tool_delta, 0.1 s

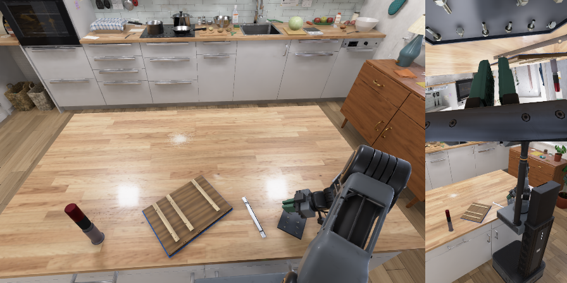R 306 775 443, -69 68 23, -31 0 -95, 10. Base. Camera 829, 0 68 73, 100 0 0

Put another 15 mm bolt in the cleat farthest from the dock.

R536496464509487507500 B500500500
